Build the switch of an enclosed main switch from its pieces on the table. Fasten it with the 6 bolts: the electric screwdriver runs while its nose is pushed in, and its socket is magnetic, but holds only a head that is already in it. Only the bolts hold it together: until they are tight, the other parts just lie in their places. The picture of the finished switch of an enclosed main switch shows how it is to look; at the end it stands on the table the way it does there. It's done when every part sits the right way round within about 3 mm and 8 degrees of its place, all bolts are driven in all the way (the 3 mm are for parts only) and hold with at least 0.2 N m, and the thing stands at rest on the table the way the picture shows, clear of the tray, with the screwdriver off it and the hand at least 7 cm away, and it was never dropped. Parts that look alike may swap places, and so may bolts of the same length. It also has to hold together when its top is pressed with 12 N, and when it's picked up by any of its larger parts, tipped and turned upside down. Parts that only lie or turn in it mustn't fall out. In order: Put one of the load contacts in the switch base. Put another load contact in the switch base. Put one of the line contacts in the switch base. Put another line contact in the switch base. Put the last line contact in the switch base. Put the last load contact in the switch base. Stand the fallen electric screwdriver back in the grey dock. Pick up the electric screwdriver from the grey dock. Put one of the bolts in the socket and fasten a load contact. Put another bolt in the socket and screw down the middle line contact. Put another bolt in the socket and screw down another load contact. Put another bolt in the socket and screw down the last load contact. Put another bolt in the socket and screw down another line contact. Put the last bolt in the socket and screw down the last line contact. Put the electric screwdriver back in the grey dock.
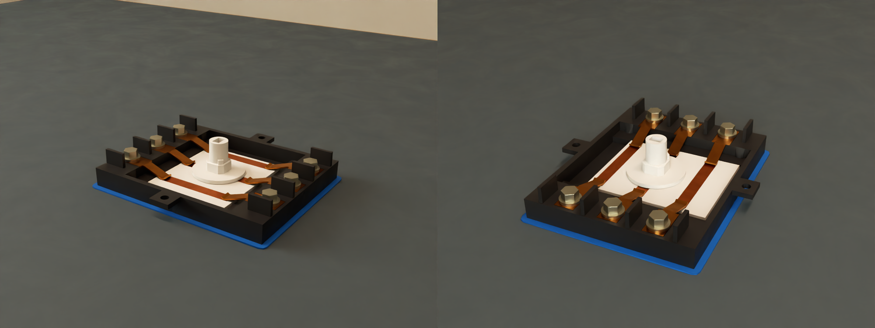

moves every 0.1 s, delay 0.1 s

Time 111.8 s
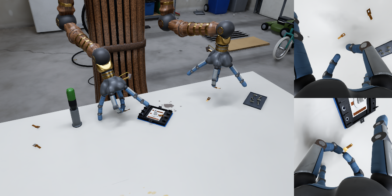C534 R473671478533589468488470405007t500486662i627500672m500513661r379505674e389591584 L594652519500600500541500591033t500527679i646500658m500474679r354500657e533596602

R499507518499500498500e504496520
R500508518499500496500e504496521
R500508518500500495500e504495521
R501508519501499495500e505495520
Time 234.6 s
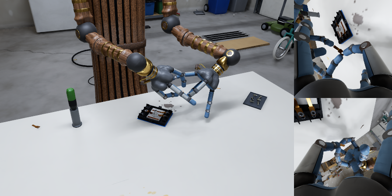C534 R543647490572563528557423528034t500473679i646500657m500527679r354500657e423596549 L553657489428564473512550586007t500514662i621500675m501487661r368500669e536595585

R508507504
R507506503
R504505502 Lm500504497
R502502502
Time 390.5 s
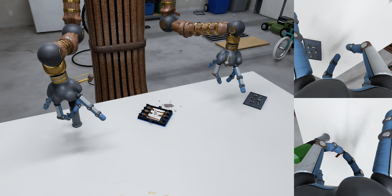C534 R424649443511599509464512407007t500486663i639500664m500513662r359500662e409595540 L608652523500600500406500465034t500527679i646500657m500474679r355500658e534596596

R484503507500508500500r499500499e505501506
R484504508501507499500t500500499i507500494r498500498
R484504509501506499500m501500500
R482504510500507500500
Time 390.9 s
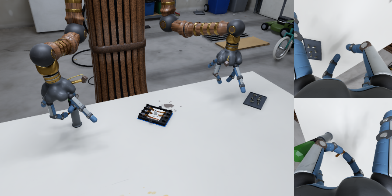C534 R417651446513599509454514412007t500486663i640500663m499513662r358500661e411595543 L608652523500600500406500465034t500527679i646500657m500474679r355500658e534596596

R483504511500506500500t500501499m501499499
R483504511500506500500t500502499i503500498m500498499r503500502
R484504511501505500500i501500499m500497499r506500505
R484504512501505500500i499500501m500497498r508500506
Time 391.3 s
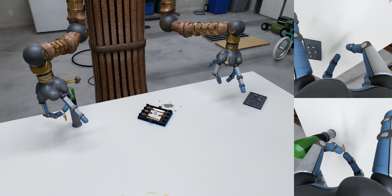C534 R410653450514599508446515417007t500487663i641500662m500513663r360500662e412596547 L608652523500600500406500465034t500527679i646500657m500474679r355500658e534596596

R483504512500504500500m500497498r507500505
R483504513499504500500i497500502m500498498
R485504512499504500500t500501499i499500500m500498499r501500500
R487504511499503500500i501500499m500499499r498500499
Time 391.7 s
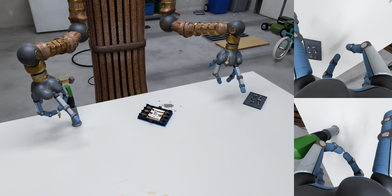C534 R403654455515599508440516422007t500487663i638500664m500513663r366500667e414596551 L608652523500600500406500465034t500527679i646500657m500474679r355500658e534596596

R487503510499502500500i500500499r496500497e499501508
R489503510499502500500i501500500r495500497
R488503511500502500500i501500499r496500497
R487503511500503500500r496500497
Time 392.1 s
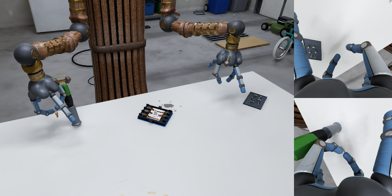C534 R398656458516598508437516424007t500487663i641500662m500514663r361500663e414596554 L608652523500600500406500465034t500527679i646500657m500474679r355500658e534596596

R490502508499502500500i502500498
R493500506499501500500r499500499
R494500505500501500500m500498499
R496500504500501500500
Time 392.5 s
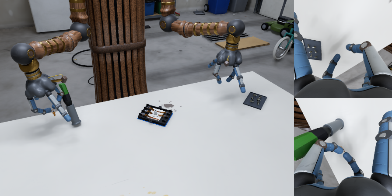C534 R394656461516598507435516426007t500487663i639500664m500514663r359500662e414596556 L608652523500600500406500465034t500527679i646500657m500474679r355500658e534596596

R497500503
Rt500500501
hold
Rm500499499
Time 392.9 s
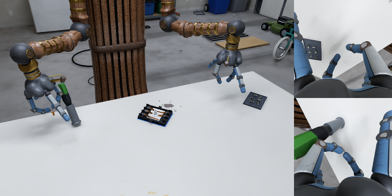C534 R394656462516598507435516426007t500487664i639500664m500513663r359500662e414596556 L608652523500600500406500465034t500527679i646500657m500474679r355500658e534596596

Rt500501499r499500500
Rr499500499
Ri505500496
Rr499500499
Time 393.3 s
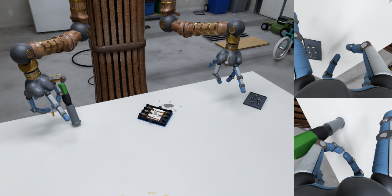C534 R394656462516598507435516426007t500487663i639500663m500513662r359500662e414596556 L608652523500600500406500465034t500527679i646500657m500474679r355500658e534596596

hold
hold
hold
Ri501500499
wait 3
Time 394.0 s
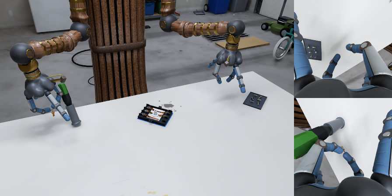C534 R394656462516598507435516426007t500487663i642500661m500513662r357500660e414596556 L608652523500600500406500465034t500527679i646500657m500474679r355500658e534596596

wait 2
R501499502500501499500t500502498m500497498 L498499500500501500500
R502497505t500503497i498500501m500495497r506500505 L495498499500505501500
R505493511500502499500i495500504r508500506 L489497496499510502500
R510488518501505498500i494500505r508500506 L482497492498516503500
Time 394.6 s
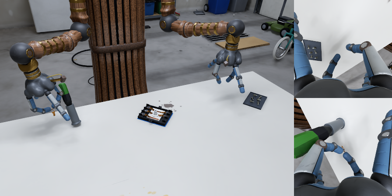C534 R395656463517598507434517427007t500487663i640500663m500513663r359500662e415596558 L606651522499600500405499470034t500527679i646500657m500474679r355500658e534596596

R514484523502506498500t500503498i496500503r508500506 L475496489497522505500
R519481528503508497500r508500505 L468496486495528507500
R519482527504509496500i498500501r508500505e504499520 L468497486495528507500
R513489519503506497500i498500501r507500504 L479498491496519504500
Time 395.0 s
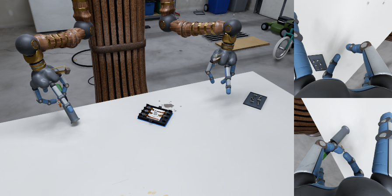C534 R402648474522597508427521435007t500487663i633500668m500513663r370500669e418596568 L593650516490599496401491507034t500527679i646500657m500474679r355500658e533596597

R508494510502503498500i496500502r507500504 L488499495497511502500
R506496506502502498500i495500503r506500503 L491499497498507502500
R506496507502502498500i494500503e494500504 L492498497498506502500
R506495508502502498500i494500503e489499507 L492498497498507502500
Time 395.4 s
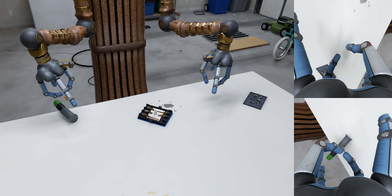C534 R406645478525596509424525440007t500487663i629500670m500513663r377500674e417596571 L588649514486599494404488525034t500527679i646500657m500474679r355500658e533596598

R506495508501503499500i495500503m500494496e487499508 L492498497498507502500
R505495508501503499500i495500502e485499508 L492498497498507502500
R505495507501502498500e486499507 L491498497498507501500
R505495507501502498500e488498506 L491499497498507501500
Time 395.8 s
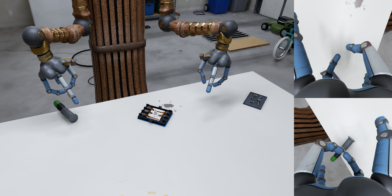C534 R409643481527596510422528444007t500487663i622500674m500513663r379500674e411595575 L584649512483598493408486536034t500527679i646500657m500474679r355500658e533596598

R508494509502504498500e487498508 L489499496497510502500
R515492513503507498500e485497512 L482496493495516503500
R520490517505509497500e485497514 L476494490493520503500
R524489519506511495500e488497514 L472494489492523504500
